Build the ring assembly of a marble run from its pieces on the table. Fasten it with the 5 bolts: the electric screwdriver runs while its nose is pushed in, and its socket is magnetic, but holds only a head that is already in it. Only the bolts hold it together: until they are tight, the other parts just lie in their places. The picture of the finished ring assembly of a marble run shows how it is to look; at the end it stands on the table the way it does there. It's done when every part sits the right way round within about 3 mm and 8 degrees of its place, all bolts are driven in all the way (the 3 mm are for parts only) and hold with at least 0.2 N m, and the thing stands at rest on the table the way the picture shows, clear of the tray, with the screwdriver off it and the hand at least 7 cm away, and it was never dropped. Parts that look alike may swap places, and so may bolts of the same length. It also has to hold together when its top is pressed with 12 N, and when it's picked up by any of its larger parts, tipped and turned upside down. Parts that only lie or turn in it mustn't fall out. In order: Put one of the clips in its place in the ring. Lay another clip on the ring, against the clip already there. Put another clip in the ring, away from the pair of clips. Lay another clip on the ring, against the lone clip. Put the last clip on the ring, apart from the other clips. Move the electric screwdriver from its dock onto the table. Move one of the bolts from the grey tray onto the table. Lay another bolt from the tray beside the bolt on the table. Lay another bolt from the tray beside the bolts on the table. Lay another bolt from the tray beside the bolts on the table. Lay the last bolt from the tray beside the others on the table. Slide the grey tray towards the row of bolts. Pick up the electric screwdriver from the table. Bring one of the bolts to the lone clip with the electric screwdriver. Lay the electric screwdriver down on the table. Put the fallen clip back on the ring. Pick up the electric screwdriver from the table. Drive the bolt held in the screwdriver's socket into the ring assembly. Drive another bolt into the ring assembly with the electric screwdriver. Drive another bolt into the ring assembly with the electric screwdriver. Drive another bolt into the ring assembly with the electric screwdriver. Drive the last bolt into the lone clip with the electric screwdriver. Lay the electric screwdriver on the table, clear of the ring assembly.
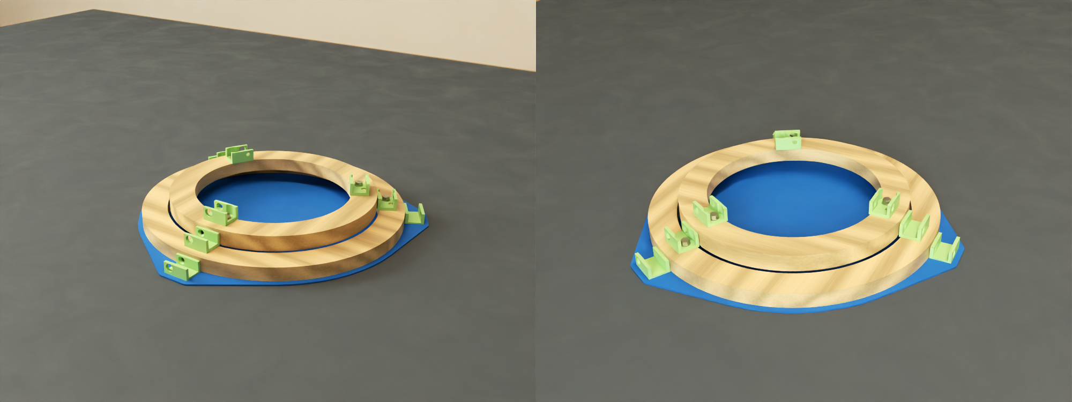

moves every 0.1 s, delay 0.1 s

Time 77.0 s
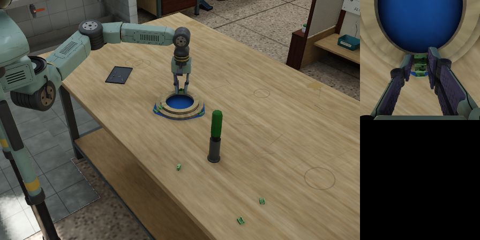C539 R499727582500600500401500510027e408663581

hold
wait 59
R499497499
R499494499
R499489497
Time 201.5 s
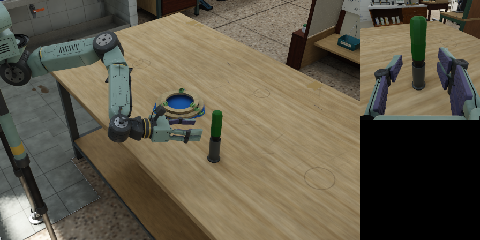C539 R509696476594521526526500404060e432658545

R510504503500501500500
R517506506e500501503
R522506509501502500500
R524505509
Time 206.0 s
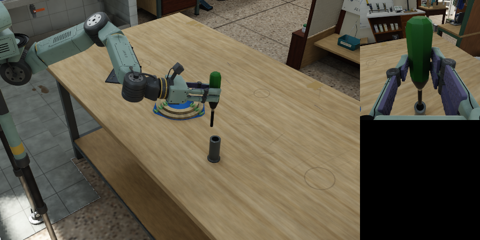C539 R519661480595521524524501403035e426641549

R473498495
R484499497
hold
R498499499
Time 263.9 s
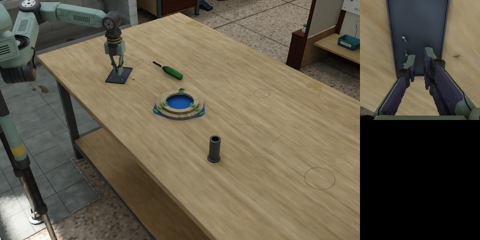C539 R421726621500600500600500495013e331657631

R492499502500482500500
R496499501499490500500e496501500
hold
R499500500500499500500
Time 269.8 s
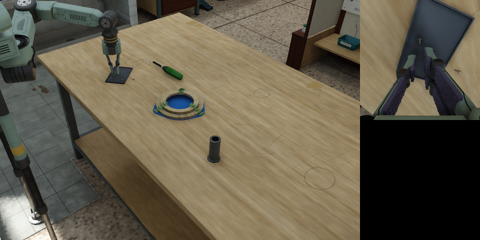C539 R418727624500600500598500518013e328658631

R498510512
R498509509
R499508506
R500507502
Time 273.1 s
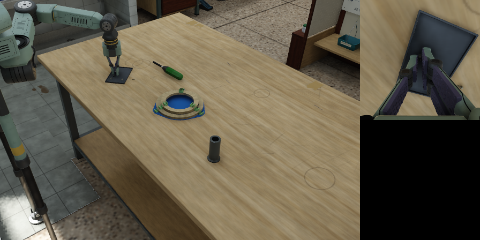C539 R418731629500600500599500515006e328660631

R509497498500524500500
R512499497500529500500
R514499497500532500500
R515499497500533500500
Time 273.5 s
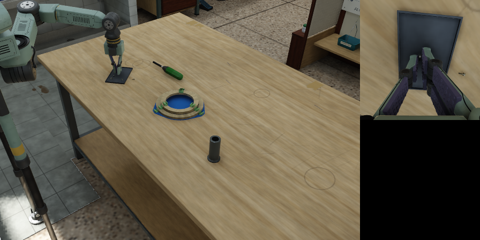C539 R422730627500600500598500480006e332661632

R514500498500534500500
R514500498500534500500e514509503
R514500497500534500500
R514500496501533500500
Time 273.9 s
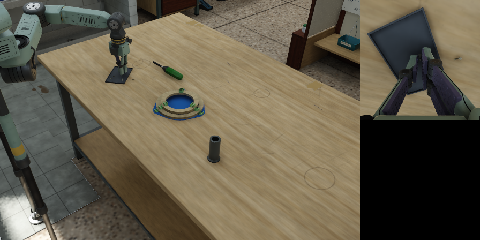C539 R428730626500600499578500437006e338665633

R514500496501533499500
R513500496500533499500
R512500496500534500500
R512500497500533500500
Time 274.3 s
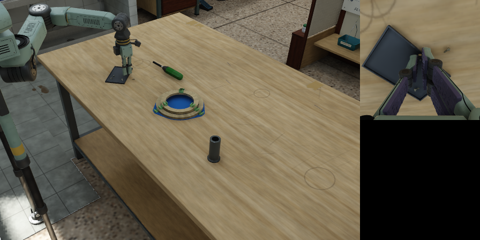C539 R433730625500600500540500408006e343666633

R513500497500533500500
R512501498500530500500
R511503498500526500500
R508507498500518500500
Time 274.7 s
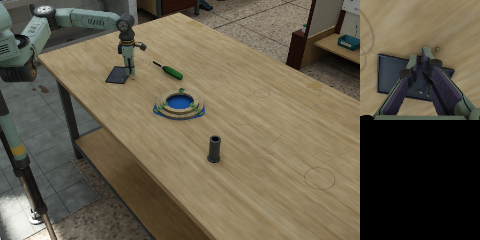C539 R438730624500600500497500400006e348668634

R505510498500511500500
R502509499500505500500
R501505499
R500503500
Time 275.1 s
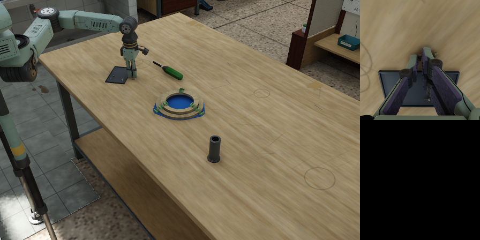C539 R440733623500600500482500402006e350669634

hold
hold
R500501500500500500500
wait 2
R500501500500500500514
R500501500500500500506
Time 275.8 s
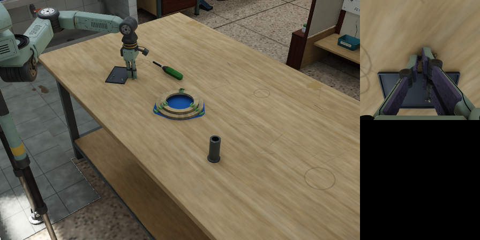C539 R440733623500600500482500402007e350669634

hold
R500502500
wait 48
R500501500
R500499501
R499496501500502500500
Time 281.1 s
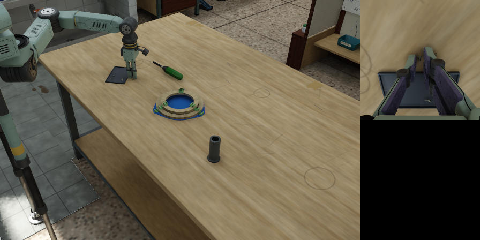C539 R440733623500600500482500402012e350669634

R495492502500507500500
R490490503500513500500
R485491505500522500500
R482492505500529500500e482503501
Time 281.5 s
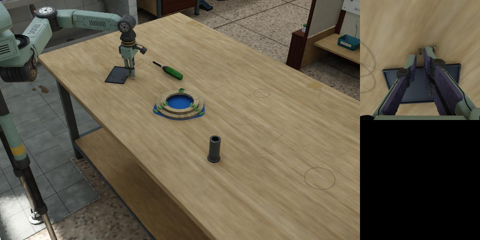C539 R437730624500600500465500406012e346668634

R481495506500533500500
R480496507500533500503
R478497507500534500503
R476497506500534501503
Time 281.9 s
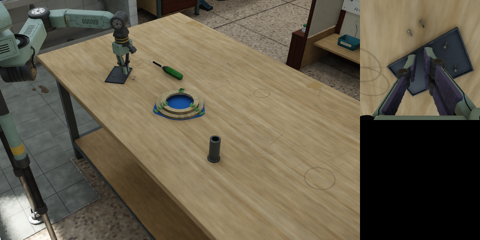C539 R428728627501600500426501433016e337669634

R477497506500535501495
R479496506500534501494
R480496506500531500500
R482496505499528500500
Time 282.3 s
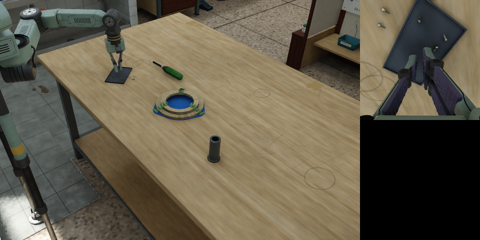C539 R419726630500600500403501474009e328670633

R487497504499521500500
R492498503500514501500
hold
R499500500500502500500
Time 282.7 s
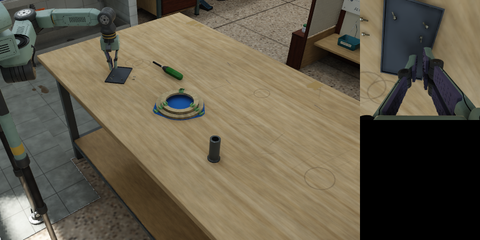C539 R415725631500600500400500496009e325670632

R500500500500500500500
hold
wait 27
R500501499
R500502497
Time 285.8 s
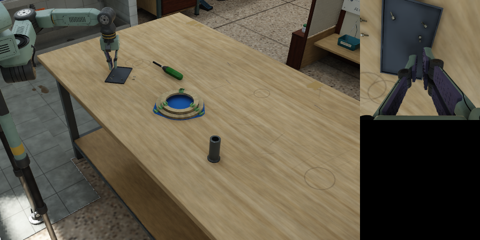C539 R415725631500600500400500496009e325670632

R500505494500501500500
R500507490500502500500
R500510487500502500500
R501511487500502500500
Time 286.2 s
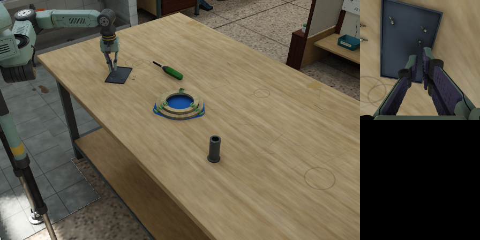C539 R415727628500600500400500498009e325672632

R501511490
R501509494
R500507497
R500504499
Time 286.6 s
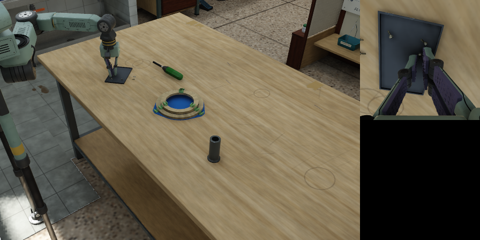C539 R416732624500600500400500499009e325673632

R499502500
hold
hold
hold
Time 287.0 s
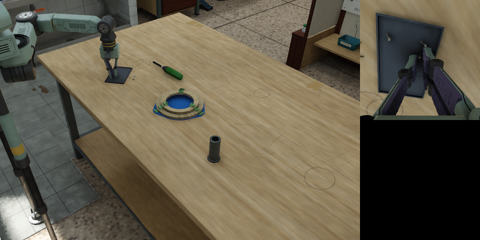C539 R415732624500600500400500499009e325674632

hold
hold
R500500500500500500491
hold
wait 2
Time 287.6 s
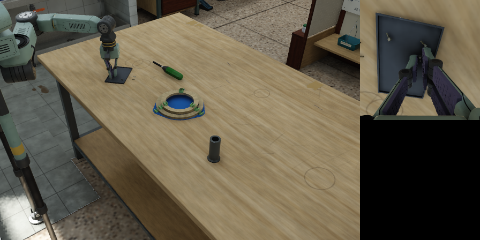C539 R415732624500600500400500499007e325674632

hold
hold
hold
hold
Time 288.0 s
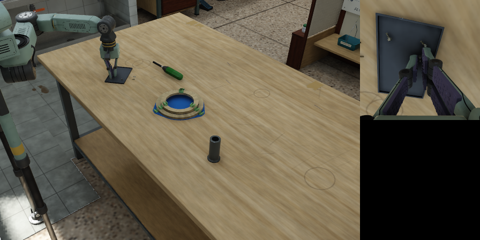C539 R415732624500600500400500499006e325674632

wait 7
R500498501
R501496501
R503494499500496500500e503500500
R506493496500491500500
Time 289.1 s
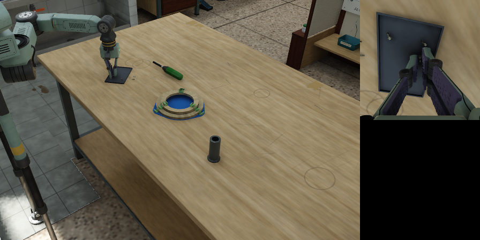C539 R416731624500600500400500499006e326673632

R510494494500483500500
R514494492500476500500
R516499490500471500500
R518500489500469500500
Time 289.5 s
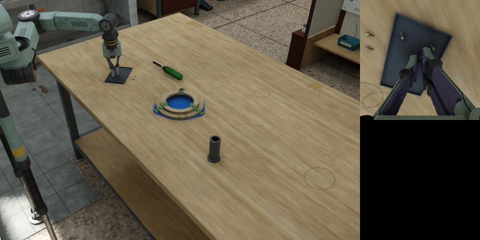C539 R420729621500600500404500472006e331671633

R519500489500468500500
R520499488500467499500
R519499489500467499500e520498502
R517500490500467499500
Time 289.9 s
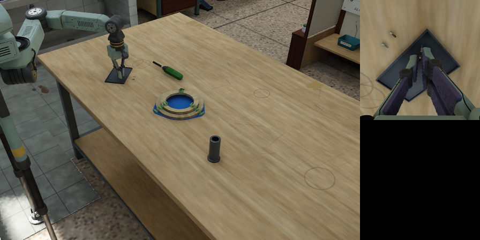C539 R428729617500600500426500433006e340669634

R517501491500468500500
R517502490500469500500
R516501491500472500500
R513504492500476500500
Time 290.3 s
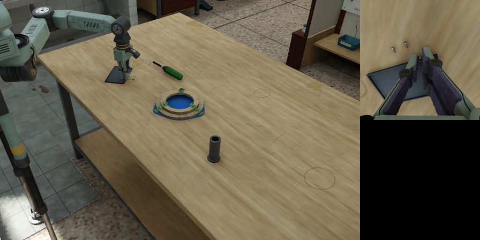C539 R435729613500600500462500407006e347668634

R508507494500484499500
R505509496500491499500
R502508497
R501505498500499500500
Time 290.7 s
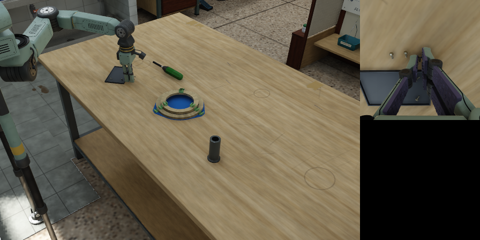C539 R438732611500600500482500402006e350669634

hold
hold
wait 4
R500500500500500500515
R500500500500500500506
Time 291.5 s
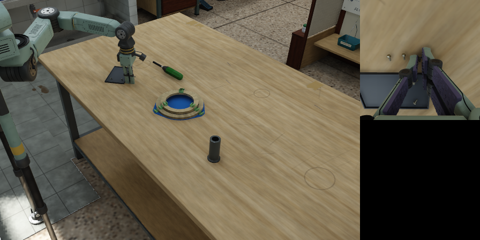C539 R438733610500600500482500402006e350669634

hold
hold
hold
hold
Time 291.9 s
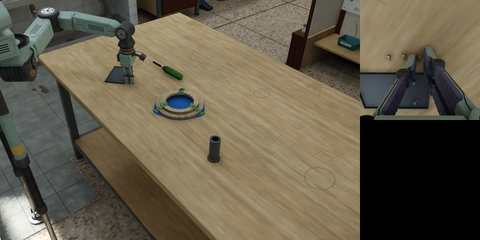C539 R438733610500600500482500402012e350669634

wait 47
R500497500
R499494501500497500500
R497491501500491500500
R496492500500485500500
R494494500500477500500
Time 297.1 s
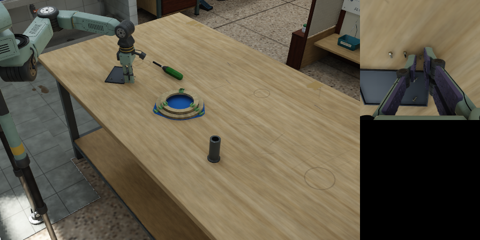C539 R437730611500600500490500400012e349667633

R493497500500471501500
R492498501500467501500
R492499501500466500500
R492498501500465500500
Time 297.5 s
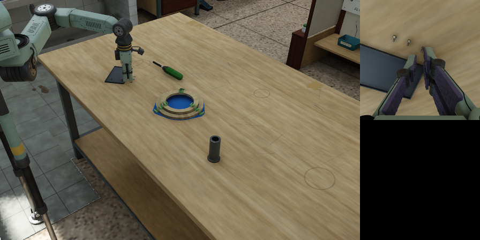C539 R434729611500600500531500405012e346664633

R492498500500466500500
R493498500500466500500
R492498500500466500500
R491498500500466500500
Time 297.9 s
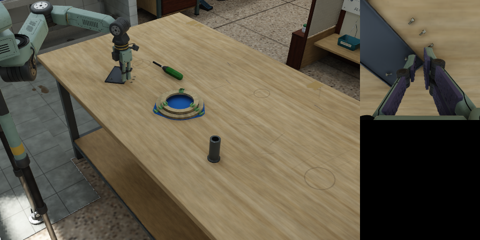C539 R431728611500600500572500431012e343661633

R491498500500466500500e490496499
R491498501500465500500
R492497501500466500500
R492496501500466500500
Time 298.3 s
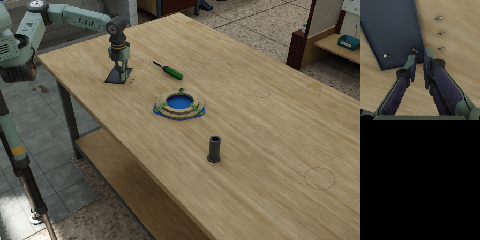C539 R427728611500600500596500473012e339659632

R492497501500466500500
R491498501500465500500
R492498500500466500500
R491498500500466500500
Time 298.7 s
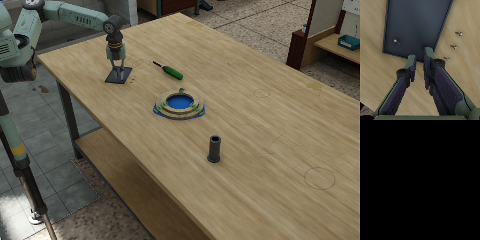C539 R424726611500600500598500521012e336654631

R492498501499466500500
R493499501499469500500e492495498
R494499501500473500500
R495499500500481500500
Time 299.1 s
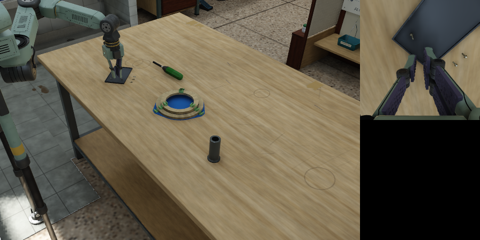C539 R421726612500600499579500562012e333652630

R497499500500488500500
hold
hold
R500500500500500500500
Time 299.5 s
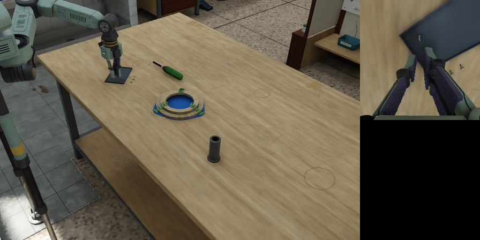C539 R420725612500600500568500573012e332650629

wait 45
R499501501
R497503502
R495505505
R492507508500499500500
R491509509
